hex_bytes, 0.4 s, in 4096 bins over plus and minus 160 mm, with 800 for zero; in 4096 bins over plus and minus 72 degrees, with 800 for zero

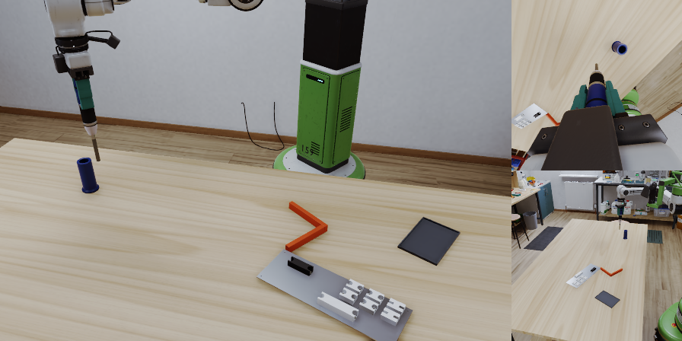R -408 416 985, -1 100 -1, -50 0 86, 33. Base. Camera 721, 0 53 85, 100 0 0

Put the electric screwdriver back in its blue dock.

8E5BCD8E5800800800D78800800800
